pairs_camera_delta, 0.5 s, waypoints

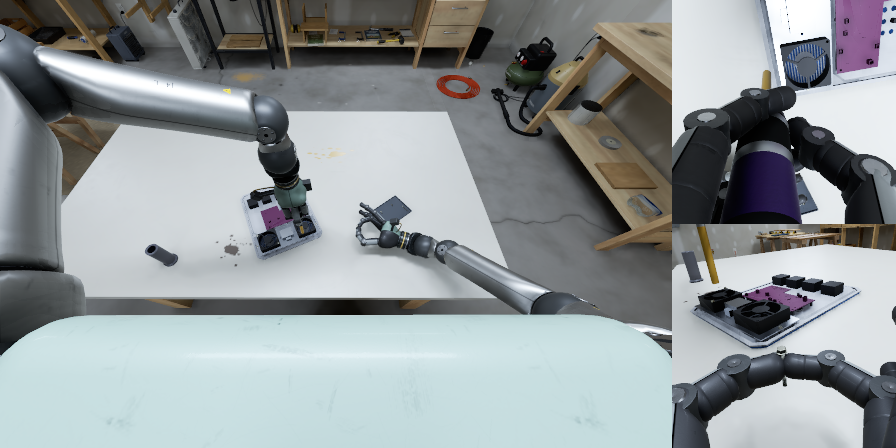R 72 9 779, -94 -28 20, 34 -81 47, 0, tips 0 -8 129, 23 78 145, 0 6 130, -23 78 145. L -112 -39 660, 2 43 90, -18 -88 43, 24, tips 0 9 144, 23 -2 146, 0 -33 146, -23 10 140. Base. Head 0 60. Camera 752, 0 -50 -87

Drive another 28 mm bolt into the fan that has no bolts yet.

R: position x=+0 y=+0 z=+0 grip=+1 thumb thumb_x=+0 thumb_y=+4 thumb_z=-2 index index_x=+0 index_y=+0 index_z=+0 middle middle_x=+0 middle_y=-7 middle_z=-3 ring ring_x=+0 ring_y=+0 ring_z=+0 | L: position x=+128 y=-25 z=-6 rotation rx=+0.3 ry=-7.4 rz=-13.3 grip=-15 thumb thumb_x=+0 thumb_y=-18 thumb_z=-9 index index_x=+0 index_y=+1 index_z=+0 middle middle_x=+0 middle_y=+27 middle_z=-9 ring ring_x=+0 ring_y=+1 ring_z=+0 | base forward=+0 left=+0 turn_left=+0.0
